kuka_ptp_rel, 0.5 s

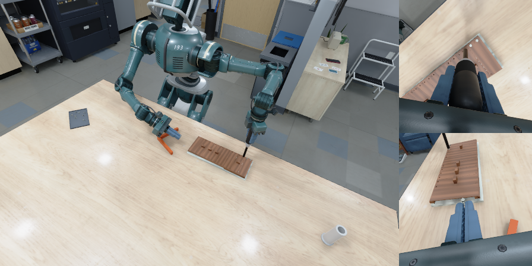R joints 46 0 -66 77 -91 47 -52, 388 241 826, -16 90 -40, 98 17 0, 2. L joints 82 106 -77 103 -87 94 -53, 284 567 922, 0 1 -100, 77 64 1, 32. Torso joints 316. Base. Camera 1007 639 1612, -64 -29 -71, -49 87 9

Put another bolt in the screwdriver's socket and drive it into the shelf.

R: GRIP(0.0)
L: GRIP(0.2)
